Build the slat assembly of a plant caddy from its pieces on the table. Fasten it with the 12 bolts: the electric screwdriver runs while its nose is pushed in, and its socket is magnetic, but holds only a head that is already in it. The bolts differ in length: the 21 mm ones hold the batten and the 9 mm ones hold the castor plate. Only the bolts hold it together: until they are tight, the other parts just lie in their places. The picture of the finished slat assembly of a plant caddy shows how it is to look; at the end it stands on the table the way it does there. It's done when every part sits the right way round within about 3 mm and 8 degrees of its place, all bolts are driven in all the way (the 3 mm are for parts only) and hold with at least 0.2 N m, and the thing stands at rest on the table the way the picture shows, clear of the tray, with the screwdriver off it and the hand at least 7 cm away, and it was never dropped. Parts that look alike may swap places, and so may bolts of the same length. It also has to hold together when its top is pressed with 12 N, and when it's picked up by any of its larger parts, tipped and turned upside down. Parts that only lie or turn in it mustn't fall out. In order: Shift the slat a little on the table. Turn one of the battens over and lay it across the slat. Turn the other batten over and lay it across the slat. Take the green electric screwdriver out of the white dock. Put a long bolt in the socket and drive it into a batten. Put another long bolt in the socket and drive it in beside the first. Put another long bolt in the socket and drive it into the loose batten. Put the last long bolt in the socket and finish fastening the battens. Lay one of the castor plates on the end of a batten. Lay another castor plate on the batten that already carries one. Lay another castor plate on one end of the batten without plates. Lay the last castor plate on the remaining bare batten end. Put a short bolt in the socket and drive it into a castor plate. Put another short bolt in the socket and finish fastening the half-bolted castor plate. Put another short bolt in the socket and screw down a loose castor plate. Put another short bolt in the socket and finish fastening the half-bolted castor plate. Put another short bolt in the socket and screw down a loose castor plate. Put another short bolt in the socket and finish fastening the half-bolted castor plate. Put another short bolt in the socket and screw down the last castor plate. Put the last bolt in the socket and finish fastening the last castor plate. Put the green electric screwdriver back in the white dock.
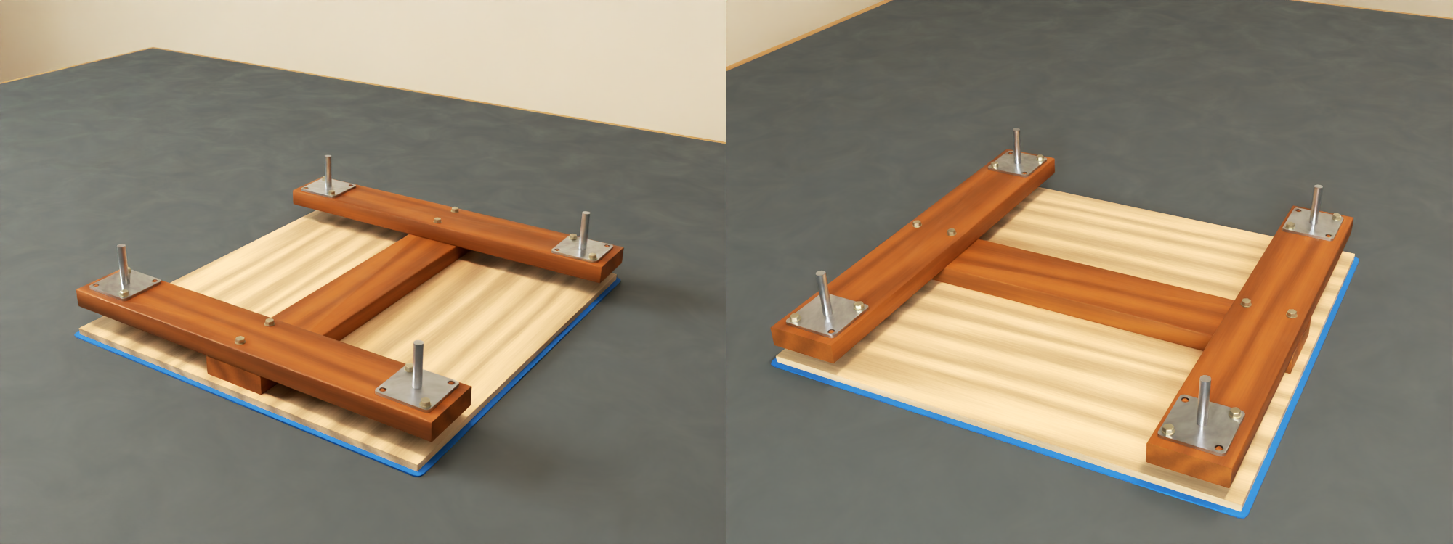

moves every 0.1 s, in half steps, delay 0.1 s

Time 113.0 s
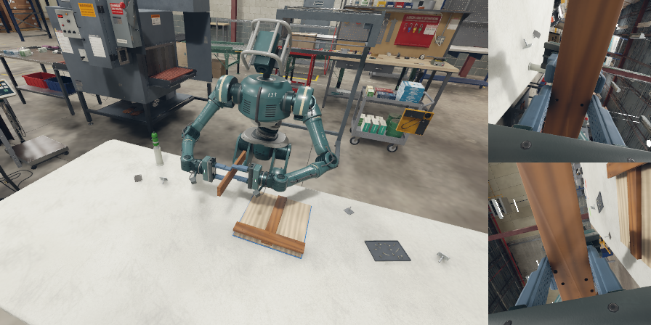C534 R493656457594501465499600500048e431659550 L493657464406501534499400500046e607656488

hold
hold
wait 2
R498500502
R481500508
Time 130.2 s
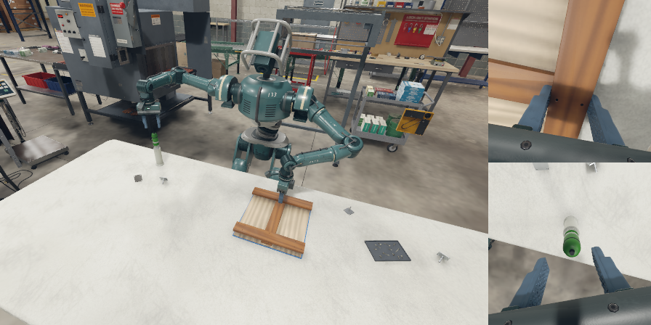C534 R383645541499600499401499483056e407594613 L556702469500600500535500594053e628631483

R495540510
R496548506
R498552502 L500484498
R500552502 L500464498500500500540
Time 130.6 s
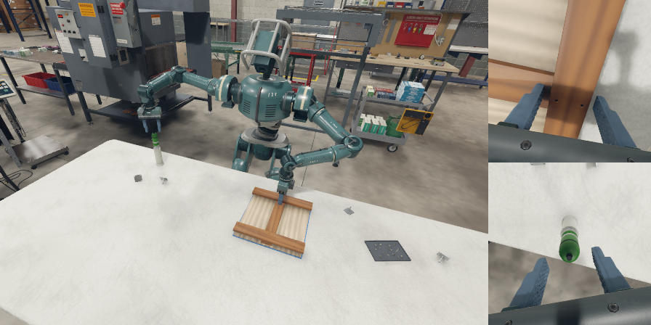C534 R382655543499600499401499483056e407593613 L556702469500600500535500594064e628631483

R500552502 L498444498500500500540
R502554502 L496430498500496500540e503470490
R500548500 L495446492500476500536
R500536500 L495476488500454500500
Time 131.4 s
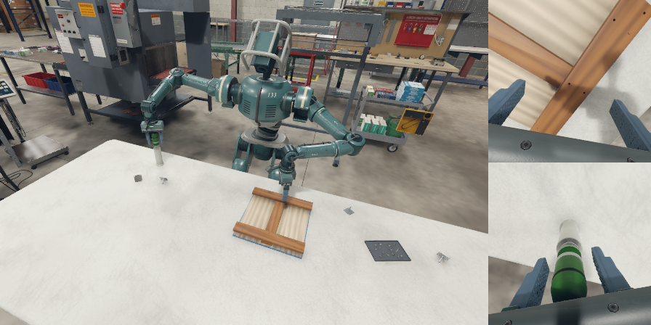C534 R383673543499600499401499483045e406596611 L553687464500600500484500599110e626627481

R500500500500500500460 L490496479500442500500
R500500500500500500464 L490496481500442500500
L490496481500442500500
L490498481500442500500e485500491
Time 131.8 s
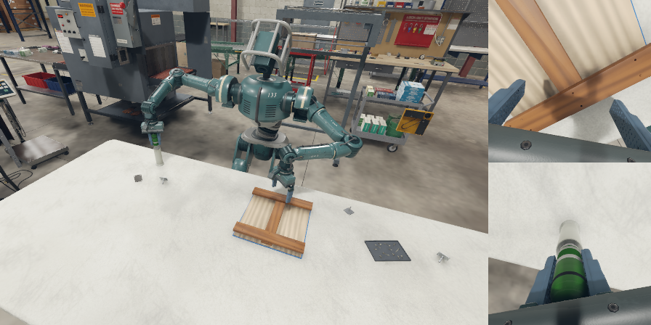C534 R383673543499600499401499483031e406596611 L551686460500600501447499585110e623629479

L488498481500442500500
L490496481500442500500
L490496481500442500500
L490496481500442500500
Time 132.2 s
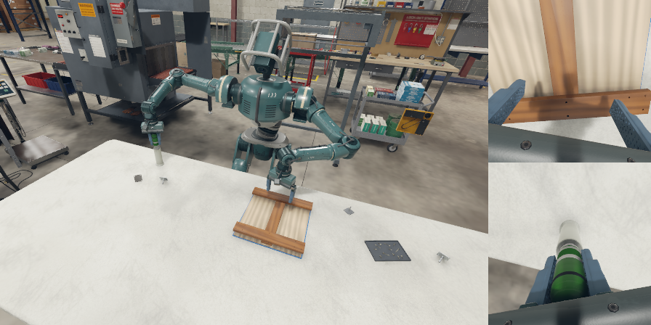C534 R383673543499600499401499483031e406597611 L549685456500600501415500553110e620630478

L490496481500442500500
L490496481500444500500
L491498483500450500500
L491498485500458500500
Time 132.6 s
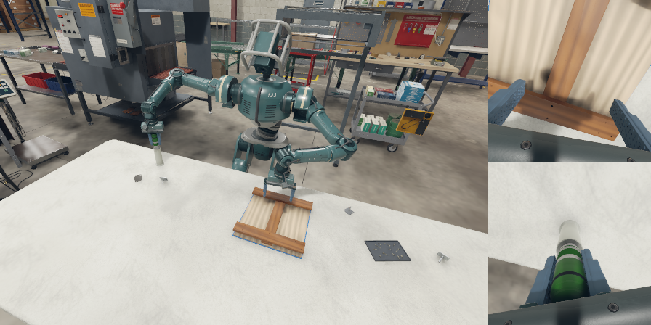C534 R383673543499600499401499483031e406597611 L547684451500600501400500507110e617631476

L495498490498476500500
L498500496498492500500
hold
hold
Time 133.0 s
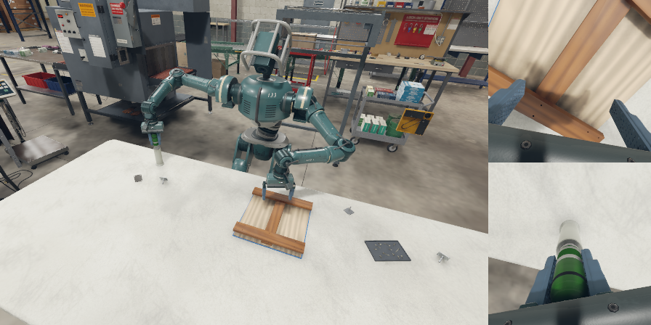C534 R383673543499600499401499483031e406597611 L546684450500600500400500496110e616632476

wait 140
R500494500
R500480500
R500466500
R500460500
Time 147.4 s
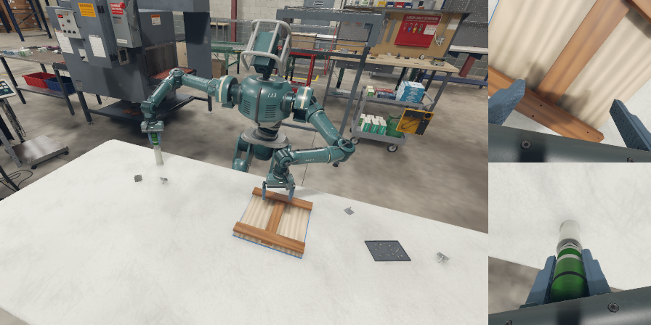C534 R383670543499600499401499483031e406595612 L546684450500600500400500496110e616632476

R500452500
R500438500
R500428500
R500424500
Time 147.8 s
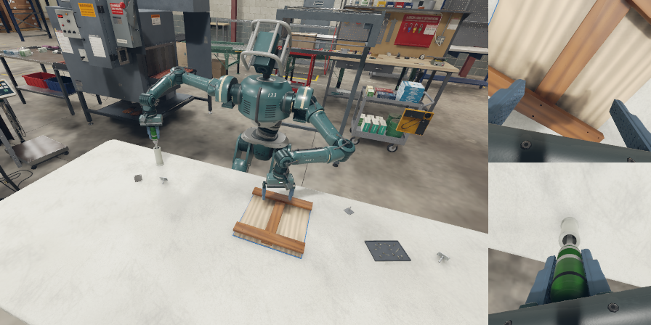C534 R383658543499600499401499483031e408593614 L546684450500600500400500496110e616632476

R500430498
R500440498
R509460493
R524482478
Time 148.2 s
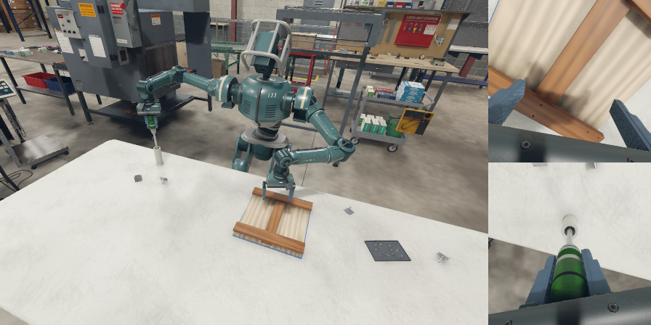C534 R383644543499600499401499483031e407593613 L546684450500600500400500496110e616632476

R542496459
R559500443 L500500500
R570500434
R574500432e478578424
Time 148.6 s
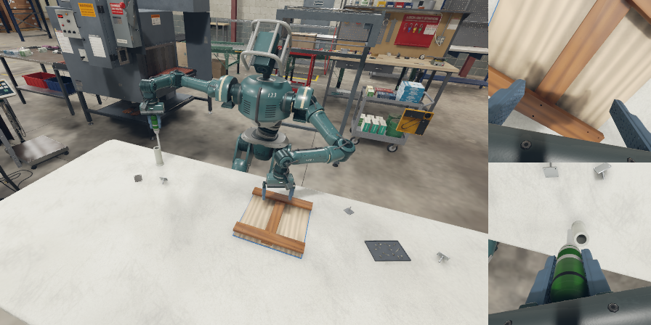C534 R393643533499600500401499483031e403605604 L546684450500600500400500496110e616632476

R574500430
R574500428e492552407
R574500428e496524411
R576498430e499506416
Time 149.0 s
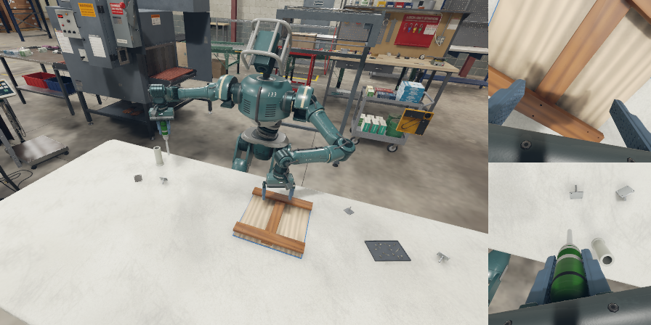C534 R412643515499600500401499483031e401617584 L546684450500600500400500496110e616631476

R576498432e503496420
R572500434e507486422
R563500441e508482432
R550500454e509482447
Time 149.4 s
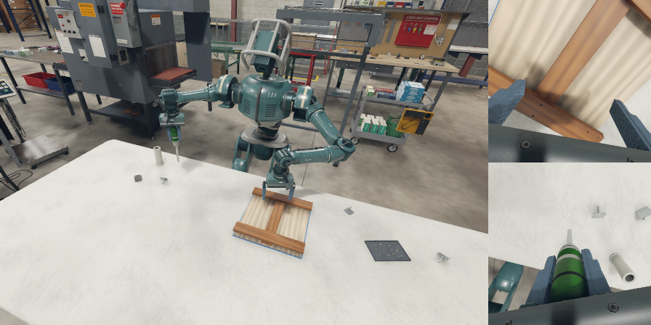C534 R426643502499600500401499483031e402615566 L546684450500600500400500496110e616631476

R533498471
hold
hold
hold
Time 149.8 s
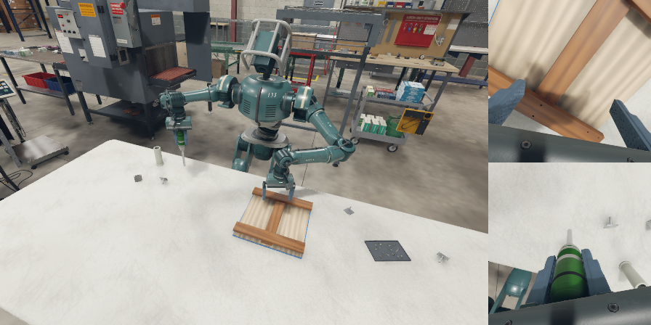C534 R432643497499600500401499483031e403614562 L546684450500600500400500496110e616631476

hold
hold
B500501500
B500503500
B500506500
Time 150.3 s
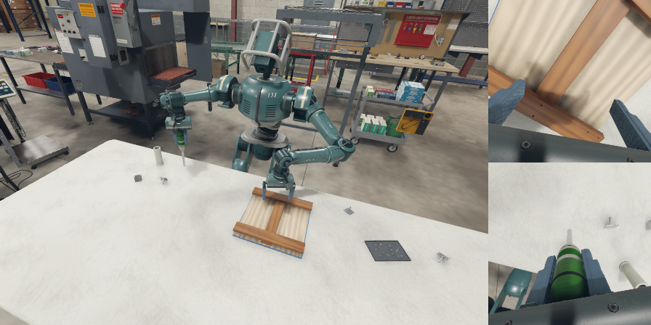C534 R432643497500600499401499483031e403614562 L546684450500600500400500496110e616631476

B500509500
B500512500
B500515500
B500517500
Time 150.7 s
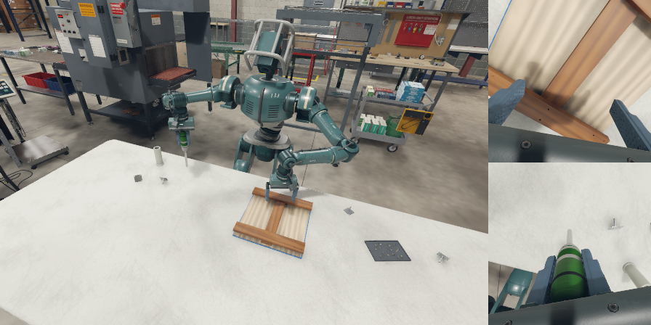C534 R437643495500600499401499483031e408614560 L551684448500600500400500496110e621631474

B500519500
B500522500
B500525500
B500527500
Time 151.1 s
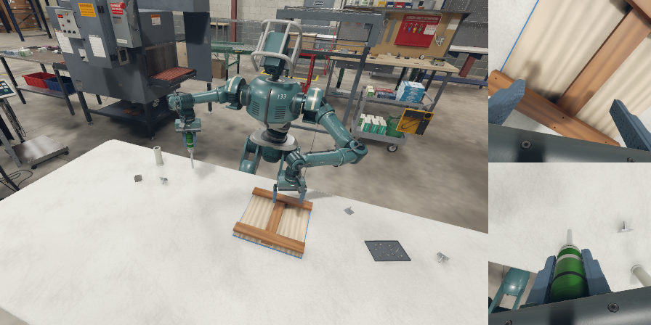C534 R448643491500600500401499483031e417614557 L562684444500600500400500496110e630631471

B500528500
B500530499
B500532499
B500534500
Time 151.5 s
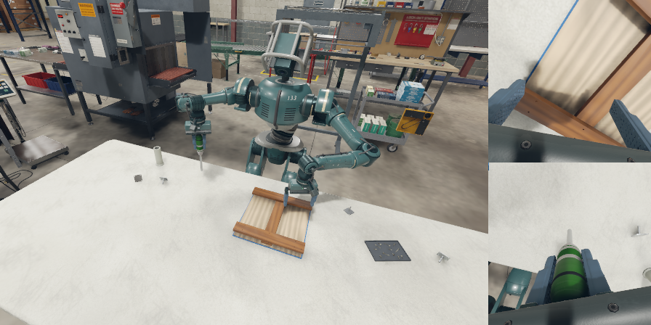C534 R459643488500600499401499483031e430614552 L572684440500600500400500496110e643631466

B500535500
B500536500
B500537500
B500538500
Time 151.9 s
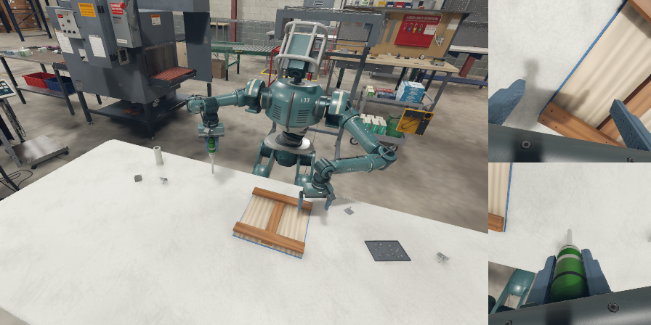C534 R476643481499600500401499483031e445614547 L590684434500600500400500496110e658631461

B500538500
B500538500
B500539500
B500539499
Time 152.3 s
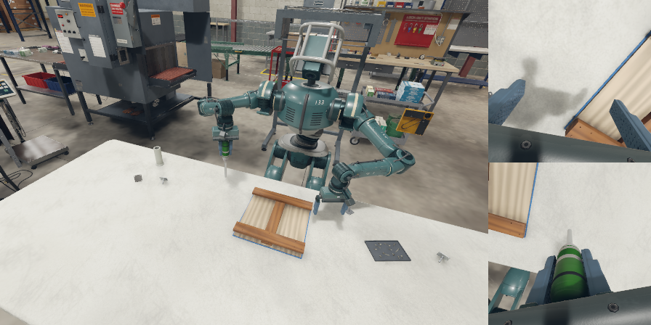C534 R490643476500600500401499483031e461614541 L604684429500600500400500496110e674631455

B500538499
B500538500
B500537500
B500536500
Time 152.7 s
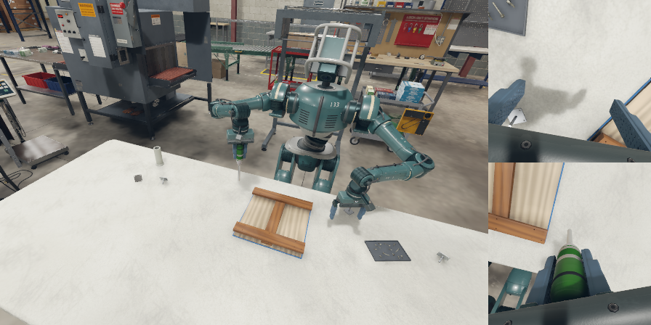C534 R506643470499600500401499483031e477614535 L620684423500600500400500496110e690631449

B500535500
B500534500
B500532500
B500530500
